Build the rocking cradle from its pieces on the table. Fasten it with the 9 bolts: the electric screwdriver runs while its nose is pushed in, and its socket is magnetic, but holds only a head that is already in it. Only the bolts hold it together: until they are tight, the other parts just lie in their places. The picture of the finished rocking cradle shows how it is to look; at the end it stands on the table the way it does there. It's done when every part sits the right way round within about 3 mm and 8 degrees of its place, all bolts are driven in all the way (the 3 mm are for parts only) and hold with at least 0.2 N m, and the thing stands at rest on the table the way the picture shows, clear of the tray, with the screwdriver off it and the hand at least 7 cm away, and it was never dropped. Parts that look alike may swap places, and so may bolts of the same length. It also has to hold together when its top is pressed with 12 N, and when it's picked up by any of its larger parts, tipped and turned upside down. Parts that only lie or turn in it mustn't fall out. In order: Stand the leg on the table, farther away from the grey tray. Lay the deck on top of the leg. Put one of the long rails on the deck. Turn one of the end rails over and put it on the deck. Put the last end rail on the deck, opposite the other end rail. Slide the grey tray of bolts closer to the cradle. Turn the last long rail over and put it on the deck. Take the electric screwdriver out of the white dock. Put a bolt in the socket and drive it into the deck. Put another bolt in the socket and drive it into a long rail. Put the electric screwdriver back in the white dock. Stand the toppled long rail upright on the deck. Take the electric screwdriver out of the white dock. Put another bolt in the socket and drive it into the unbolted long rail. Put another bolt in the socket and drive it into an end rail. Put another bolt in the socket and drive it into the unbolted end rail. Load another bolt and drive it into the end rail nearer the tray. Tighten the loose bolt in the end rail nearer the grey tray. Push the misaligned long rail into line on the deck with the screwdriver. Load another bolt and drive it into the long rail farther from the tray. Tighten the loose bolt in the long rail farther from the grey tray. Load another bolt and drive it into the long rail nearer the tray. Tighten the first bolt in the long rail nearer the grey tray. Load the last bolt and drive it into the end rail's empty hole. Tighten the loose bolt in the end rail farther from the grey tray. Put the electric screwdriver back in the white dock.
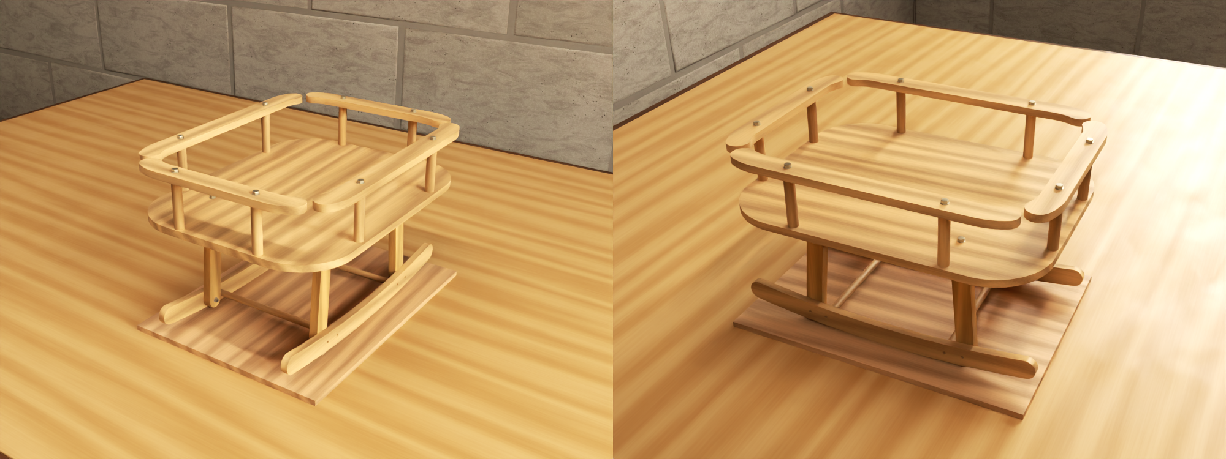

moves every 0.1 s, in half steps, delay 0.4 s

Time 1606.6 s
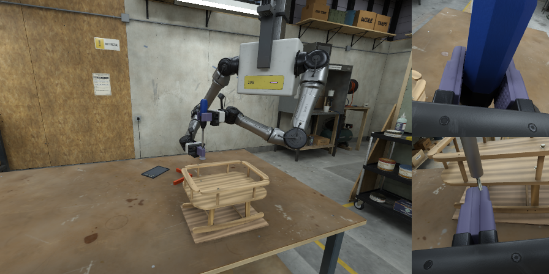C515 R496579477553501415415499447000e487546590 L490533477413499451451501587032e604557472

hold
hold
hold
hold
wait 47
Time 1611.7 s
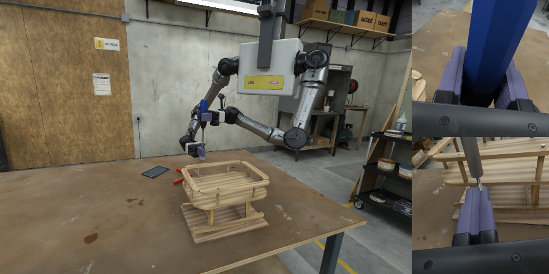C515 R496579477553501415415499447000e487546590 L490533477413499451451501587032e604557472

hold
hold
hold
hold
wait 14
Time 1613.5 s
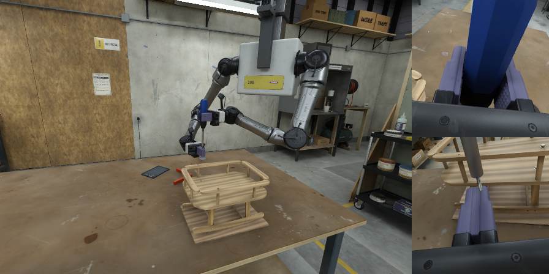C515 R496579477553501415415499447000e487546590 L490533477413499451451501587032e604557472

hold
hold
hold
hold
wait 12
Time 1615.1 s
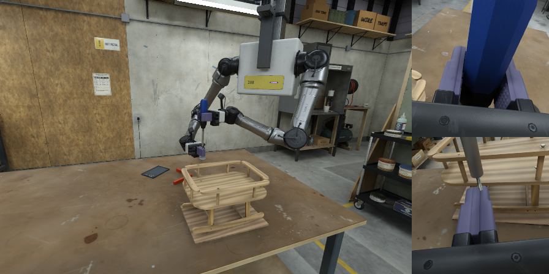C515 R496579477553501415415499447000e487546590 L490533477413499451451501587032e604557472

hold
hold
hold
hold
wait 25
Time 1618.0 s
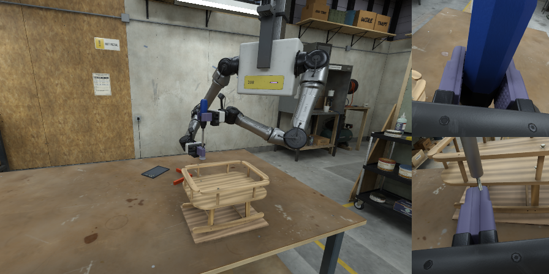C515 R496579477553501415415499447000e487546590 L490533477413499451451501587032e604557472

hold
hold
hold
hold
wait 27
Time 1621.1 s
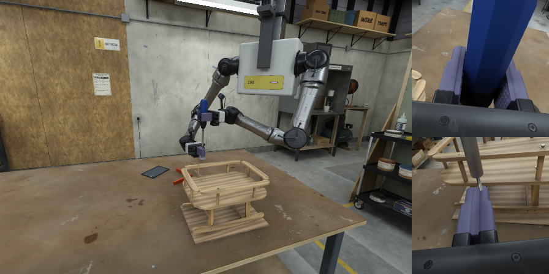C515 R496579477553501415415499447000e487546590 L490533477413499451451501587032e604557472

hold
hold
hold
hold
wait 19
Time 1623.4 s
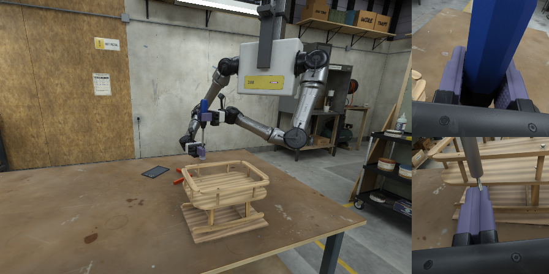C515 R496579477553501415415499447000e487546590 L490533477413499451451501587032e604557472

hold
hold
hold
hold
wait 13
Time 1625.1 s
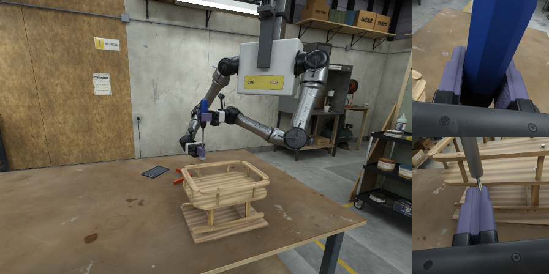C515 R496579477553501415415499447000e487546590 L490533477413499451451501587032e604557472

hold
hold
hold
hold
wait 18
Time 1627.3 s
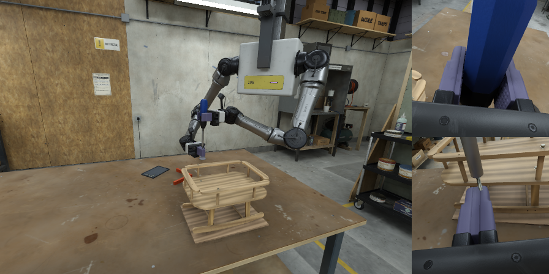C515 R496579477553501415415499447000e487546590 L490533477413499451451501587032e604557472

hold
hold
hold
hold
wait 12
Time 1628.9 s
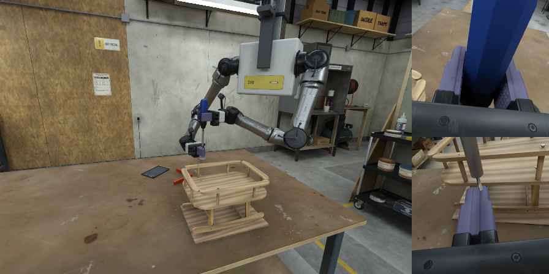C515 R496579477553501415415499447000e487546590 L490533477413499451451501587032e604557472

hold
hold
hold
hold
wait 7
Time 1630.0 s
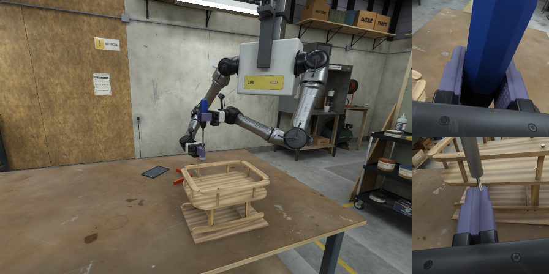C515 R496579477553501415415499447000e487546590 L490533477413499451451501587032e604557472

hold
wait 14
R500502500
R500504500500500500522
hold
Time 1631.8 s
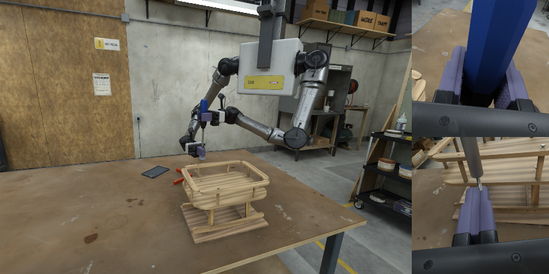C515 R496579477553501415415499447000e487546590 L490533477413499451451501587032e604557472

hold
hold
hold
hold
hold
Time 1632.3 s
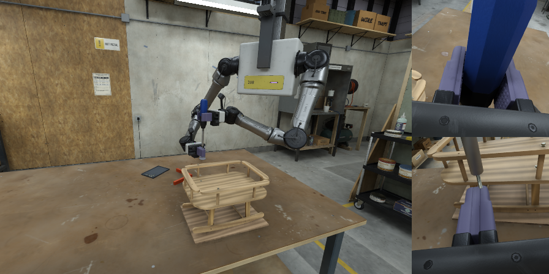C515 R496579477553501415415499447000e488546589 L490533477413499451451501587032e604557472

R494500508
R488502519
R485504525
R486504523
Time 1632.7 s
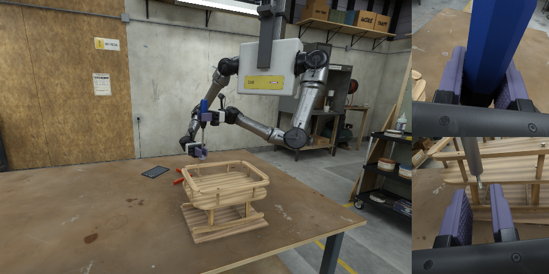C515 R496579477553501415415499447022e488546589 L490533477413499451451501587032e604557472

R491502514 L515496502
L535494503
R510500507499502499500 L558490495
R523496514496506498500 L574486480
